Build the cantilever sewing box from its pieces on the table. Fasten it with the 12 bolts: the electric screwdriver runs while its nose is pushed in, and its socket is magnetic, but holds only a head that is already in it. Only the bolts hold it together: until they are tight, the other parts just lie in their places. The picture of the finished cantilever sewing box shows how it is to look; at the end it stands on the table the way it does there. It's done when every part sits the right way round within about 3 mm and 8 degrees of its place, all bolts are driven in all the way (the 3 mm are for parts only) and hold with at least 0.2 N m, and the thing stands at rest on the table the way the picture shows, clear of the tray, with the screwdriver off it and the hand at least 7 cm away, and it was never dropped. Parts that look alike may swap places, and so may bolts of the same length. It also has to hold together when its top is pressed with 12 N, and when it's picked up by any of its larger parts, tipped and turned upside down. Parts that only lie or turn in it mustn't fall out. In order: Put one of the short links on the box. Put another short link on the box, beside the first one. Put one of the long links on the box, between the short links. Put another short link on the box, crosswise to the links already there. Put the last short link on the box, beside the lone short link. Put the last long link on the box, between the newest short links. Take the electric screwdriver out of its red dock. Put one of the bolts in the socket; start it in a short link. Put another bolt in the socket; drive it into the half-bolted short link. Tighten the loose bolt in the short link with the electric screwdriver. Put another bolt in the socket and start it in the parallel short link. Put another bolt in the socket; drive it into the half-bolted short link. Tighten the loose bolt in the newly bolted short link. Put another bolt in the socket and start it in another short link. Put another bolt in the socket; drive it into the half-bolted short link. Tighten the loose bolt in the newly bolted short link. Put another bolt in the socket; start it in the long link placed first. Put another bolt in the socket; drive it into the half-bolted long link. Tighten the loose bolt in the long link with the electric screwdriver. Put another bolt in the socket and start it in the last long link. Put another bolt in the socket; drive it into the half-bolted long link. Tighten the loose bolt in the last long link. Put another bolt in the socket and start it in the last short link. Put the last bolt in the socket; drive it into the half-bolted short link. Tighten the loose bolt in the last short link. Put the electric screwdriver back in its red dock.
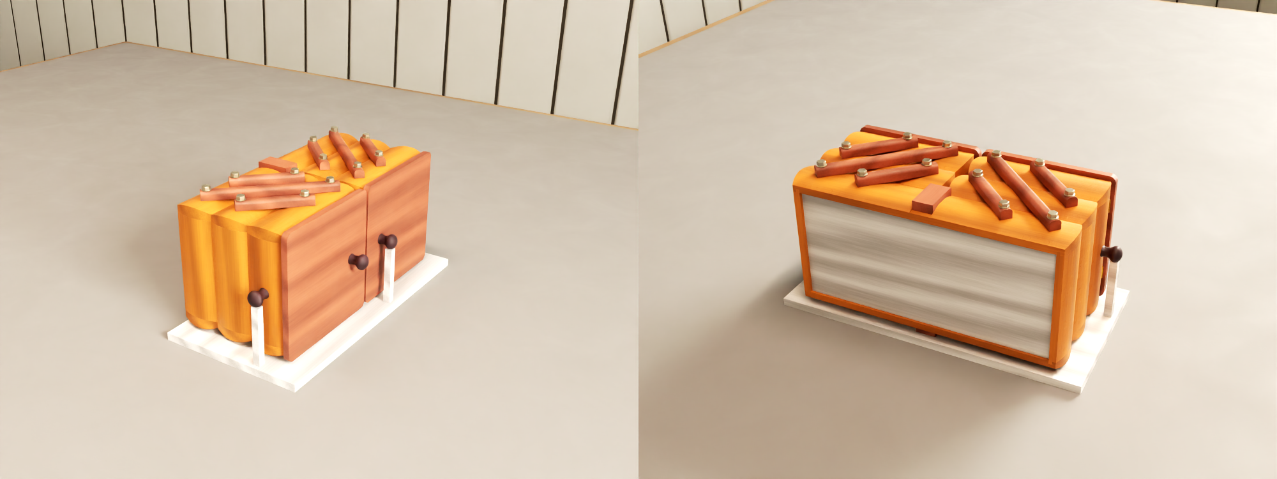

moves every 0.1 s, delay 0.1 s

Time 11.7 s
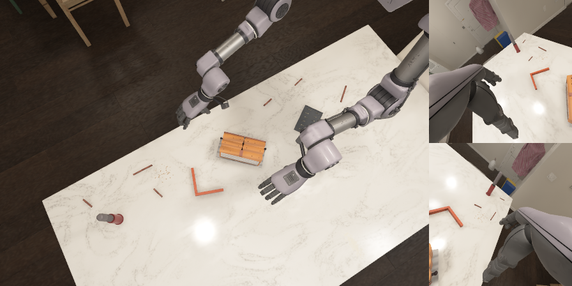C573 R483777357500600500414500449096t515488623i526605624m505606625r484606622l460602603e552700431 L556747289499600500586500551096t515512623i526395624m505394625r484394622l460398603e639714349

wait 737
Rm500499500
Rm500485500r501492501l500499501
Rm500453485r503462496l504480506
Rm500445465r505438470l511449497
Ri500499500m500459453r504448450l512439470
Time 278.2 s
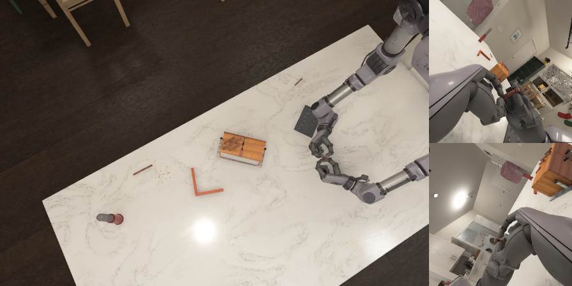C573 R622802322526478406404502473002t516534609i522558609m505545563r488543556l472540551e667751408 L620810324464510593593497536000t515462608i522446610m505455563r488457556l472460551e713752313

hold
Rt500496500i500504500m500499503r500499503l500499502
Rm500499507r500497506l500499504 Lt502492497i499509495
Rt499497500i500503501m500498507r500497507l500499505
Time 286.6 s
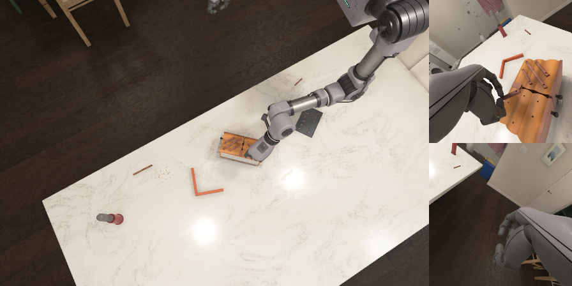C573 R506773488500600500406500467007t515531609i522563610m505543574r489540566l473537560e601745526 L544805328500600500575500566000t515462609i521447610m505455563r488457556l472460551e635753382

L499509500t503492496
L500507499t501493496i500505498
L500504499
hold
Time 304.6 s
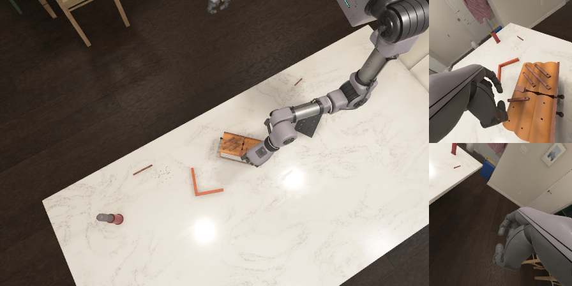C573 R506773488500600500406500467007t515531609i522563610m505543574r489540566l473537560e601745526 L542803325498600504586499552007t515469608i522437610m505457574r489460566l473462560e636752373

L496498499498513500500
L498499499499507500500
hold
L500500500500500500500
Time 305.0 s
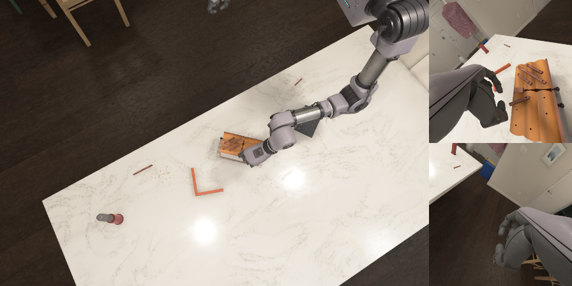C573 R506773488500600500406500467007t515531609i522563610m505543574r489540566l473537560e601745526 L540802324499600500595501532007t515469608i522437610m505457574r489460566l473462560e635751369

hold
hold
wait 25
L500504502
L499509505
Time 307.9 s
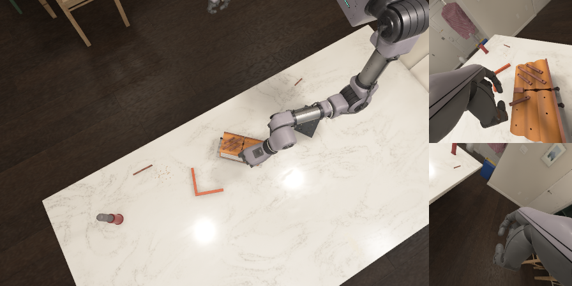C573 R506773488500600500406500467007t515531609i522563610m505543574r489540566l473537560e601745526 L540802324499600500594501533007t515469608i522437610m505457574r489460566l473462560e635751369

L499516509
L499521511
L500521509
L500516506
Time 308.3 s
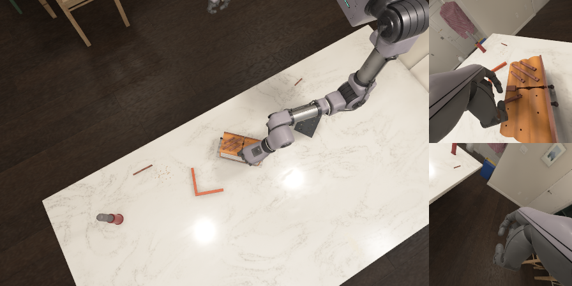C573 R506773488500600500406500467007t515531609i522563610m505543574r489540566l473537560e601745526 L540809328499600500594500533007t515469608i522437610m505457574r489460566l473462560e634752373

L500511502
L500509500
L500507499
L500505499
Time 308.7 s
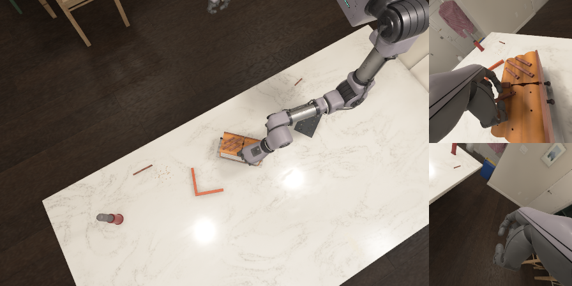C573 R506773488500600500406500467007t515531609i522563610m505543574r489540566l473537560e601745526 L540814329499600500594501533007t515469608i522437610m505457574r489460566l473462560e633752375

L500503500
hold
L500501500
Lt500499500i500501500
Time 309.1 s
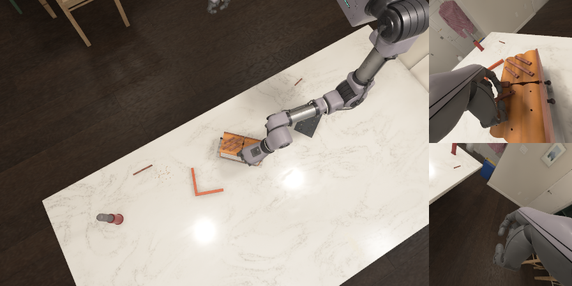C573 R506773488500600500406500467007t515531609i522563610m505543574r489540566l473537560e601745526 L540814328499600500594501533007t515469608i522438609m505457574r489460566l473462560e633752375

hold
Lt501495498i500505498m500500498r500500499l500500499
Lt501490496i499509495m500500497r500500497l500500497
Lt501487495i499511494m500500497
Lt501492497i500507497m500500497r500500497l500500498
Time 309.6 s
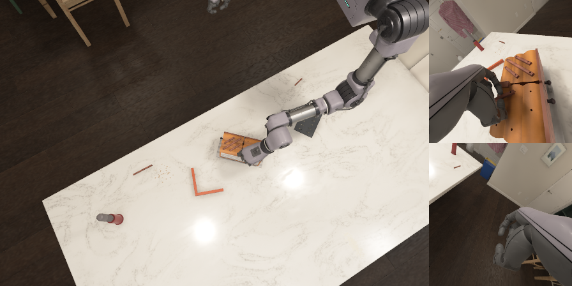C573 R506773488500600500406500467007t515531609i522563610m505543574r489540566l473537560e601745526 L540815328499600500594501533000t516463606i522444606m505457572r489460564l473462558e633752374

Lt499504502i500498503m500500503r500500503l500500502
Lt501496498i500505498m500500501r500500502l500500501
Lt502488494i499512493m500500498r500499499l500500499
L500501501t503483491i499516490m500500497r500500497
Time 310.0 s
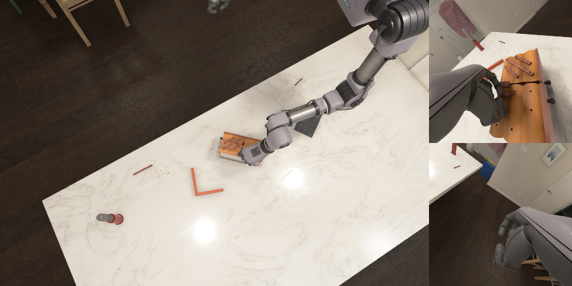C573 R506773488500600500406500467007t515531609i522563610m505543574r489540566l473537560e601745526 L540814328499600500594501533000t516463606i522445608m505457573r489460565l473462558e633752375

Lt503482491m500500497r500500497l500500498
Lt503482490i499517489m500500497r500500497l500500498
L501501500t503480489i499518488m500500497l500500498
Lm500500497r500499497l500500498
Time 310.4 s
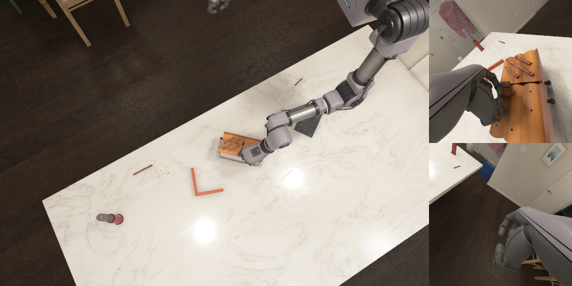C573 R506773488500600500406500467007t515531609i522563610m505543574r489540566l473537560e601745526 L540814328499600500594501533000t516462607i522445608m505457568r489460560l473462555e633752375

Lm500500497r500499497l500499498
Lm500500497l500499498
Lm500499498r500499498l500499498
Lm500499498
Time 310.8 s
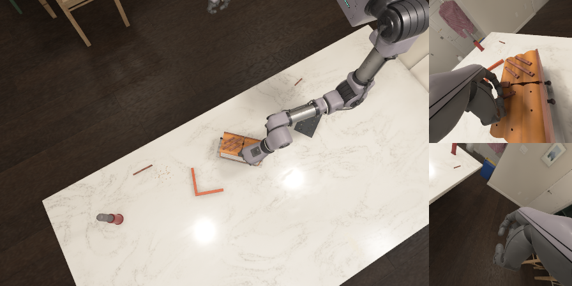C573 R506773488500600500406500467007t515531609i522563610m505543574r489540566l473537560e601745526 L540814328499600500594501533000t516462608i522445609m505456564r488458557l473461552e633752375

Lm500499499r500499499l500499499
Ll500499499
hold
hold
Li498518486
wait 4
Li498518487
L501500500t503482489i499517488
L500498501t503482490
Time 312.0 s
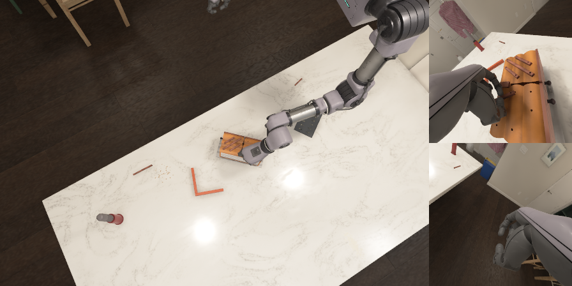C573 R506773488500600500406500467007t515531609i522563610m505543574r489540566l473537560e601745526 L540814328499600500594501533000t516462608i522445609m505455563r488457556l472460551e633752374

L500493501t503483490i499516488
L499488500
L500484500500497500500i499516489
L501483501500492500500t503484490
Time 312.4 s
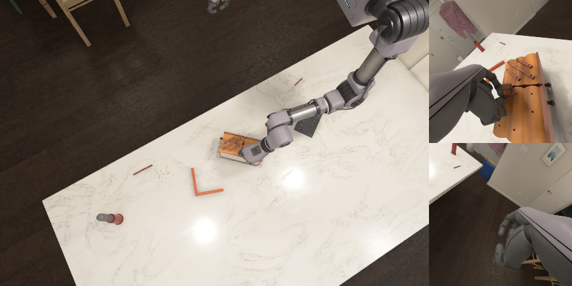C573 R506773488500600500406500467007t515531609i522563610m505543574r489540566l473537560e601745526 L540810328499600500594501534000t516462608i522445609m505455563r488457556l472460551e634752375

L503486504500487500500
L504491505500483500500
L504496505500481500500
L503500504500482500500
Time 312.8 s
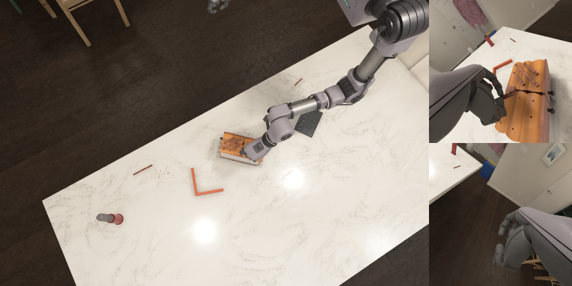C573 R506773488500600500406500467007t515531609i522563610m505543574r489540566l473537560e601745526 L541805330499600500584501554000t516462608i522445609m505455563r488457556l472460551e634753381

L502505503500486499500
L502508502500491499500
L501509501
L500507501499498500500t503484491
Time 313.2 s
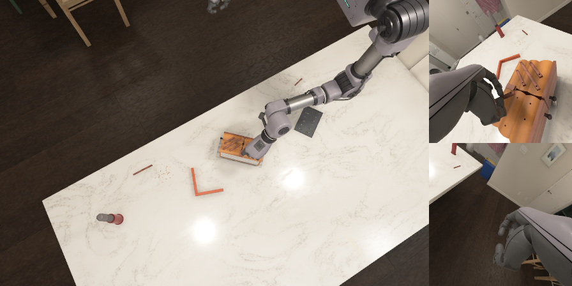C573 R506773488500600500406500467007t515531609i522563610m505543574r489540566l473537560e601745526 L542808331500600501575500566000t516462608i522445609m505455563r488457556l472460551e632753385

L500504500
hold
hold
hold
hold
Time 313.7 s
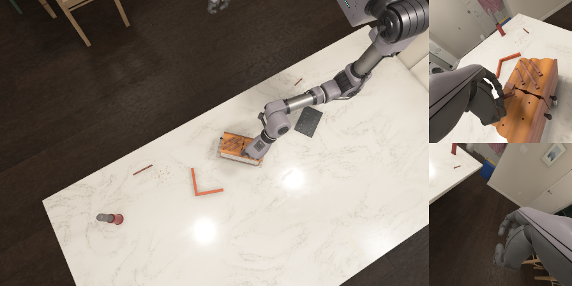C573 R506773488500600500406500467007t515531609i522563610m505543574r489540566l473537560e601745526 L542809331500600500575500566000t516462608i522445609m505455563r488457556l472460551e632753386

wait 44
L500502500
L500504500501500500500
L500507500
L500508500
L500508500
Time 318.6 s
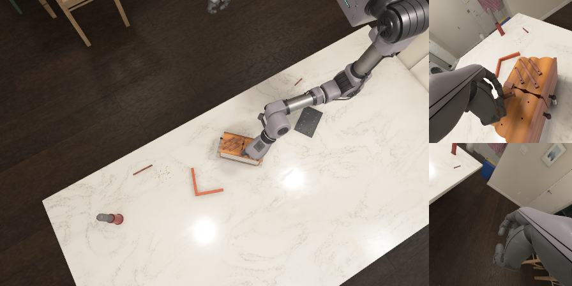C573 R506773488500600500406500467007t515531609i522563610m505543574r489540566l473537560e601745526 L542811331500600501575500566000t516462608i522445609m505455563r488457556l472460551e632753385

L499506500500500501500
L499504500
L500503500
Lt502490495i499510494
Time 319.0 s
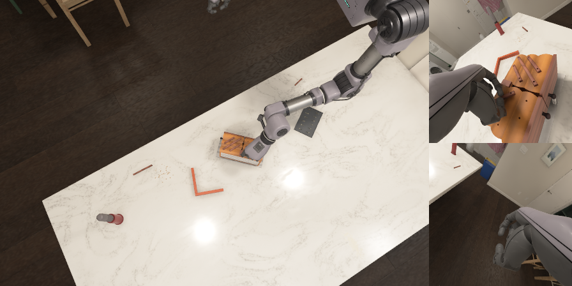C573 R506773488500600500406500467007t515531609i522563610m505543574r489540566l473537560e601745526 L542814331499600501575500566000t516462608i522445609m505455563r488457556l472460551e632753385

Lt500498499i500502499
Lt500501500i500499500
hold
Lt500502500i500498500
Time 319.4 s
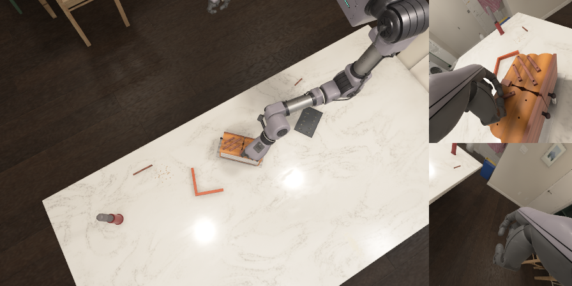C573 R506773488500600500406500467007t515531609i522563610m505543574r489540566l473537560e601745526 L542814331499600501575500566000t516462608i522445609m505455563r488457556l472460551e632753385

Lm500500501
Lt500503500i500497500m500501505r500502505l500501504
Li500497500m500500506r500501505
Lm500500506r500501505l500501505
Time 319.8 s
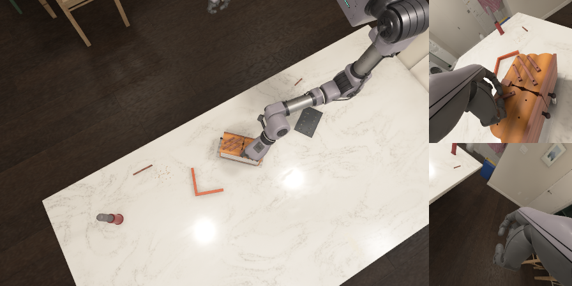C573 R506773488500600500406500467007t515531609i522563610m505543574r489540566l473537560e601745526 L542814331499600501575500566001t515465608i522442609m505456566r488459559l472461553e632753385

Lm500500506r500501505l500501504
Lm500501505r500501505l500501504
L499499500
L499497500
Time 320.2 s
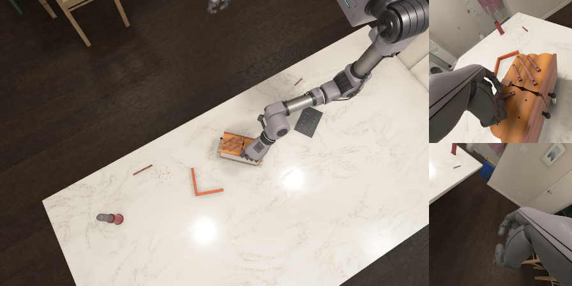C573 R506773488500600500406500467007t515531609i522563610m505543574r489540566l473537560e601745526 L542814331499600501575500566003t515466608i522441609m505457573r489460565l473462558e632753385

L500493499
L502489498t500502500i500498500
L504482496
L504478495
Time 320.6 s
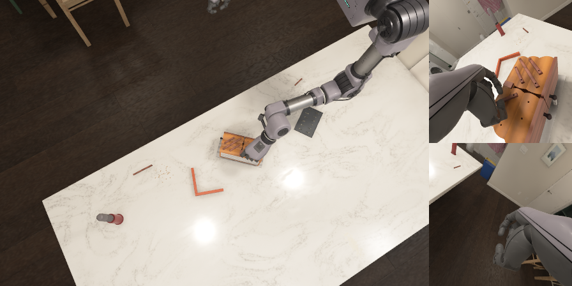C573 R506773488500600500406500467007t515531609i522563610m505543574r489540566l473537560e601745526 L542810331499600501575500566004t515467608i522440609m505457574r489460566l473462559e632753385

L503479494
L501485496
L500493498
L500498500
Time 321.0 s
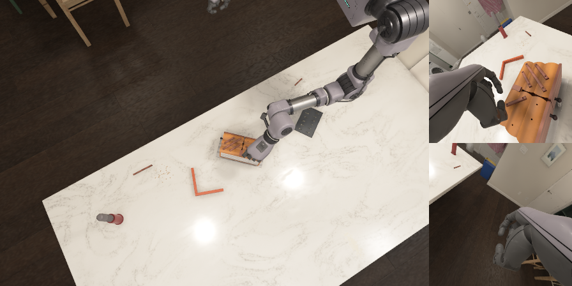C573 R506773488500600500406500467007t515531609i522563610m505543574r489540566l473537560e601745526 L543803329499600501575500566005t515468608i522439609m505457574r489460566l473462559e634753383

hold
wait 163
B499502499
B498508495
B496517489
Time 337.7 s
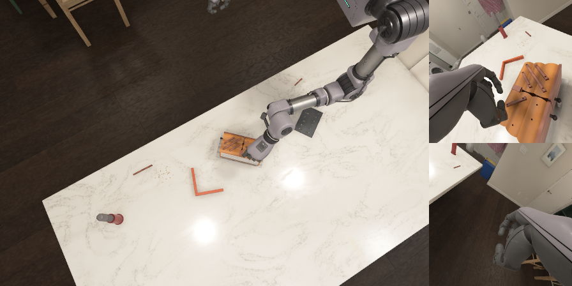C573 R506773488500600500406500467007t515531609i522563610m505543574r489540566l473537560e601745525 L543803329499600501575500566005t515468608i522439609m505457574r489460566l473462559e634753383

B494527484
B491535479
B489543474
B488550469
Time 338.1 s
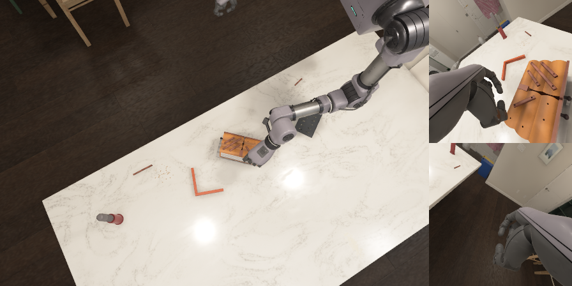C573 R517773483500600500404500473007t515531609i522563610m505543574r489540566l473537560e614745514 L544803322499600501579500562005t515468608i522439609m505457574r489460566l473462559e638753370

B487556465
B486561462
B486564461
B485569458
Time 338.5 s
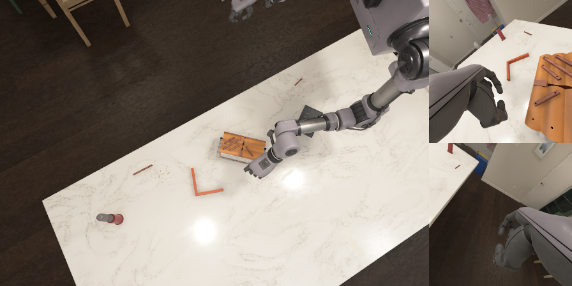C573 R535773472500600500401500483007t515531609i522563610m505543574r489540566l473537560e636745493 L545803309499600501585500553005t515468608i522439609m505457574r489460566l473462559e644753347

B485570457
B484571456
B484573455
B484571456
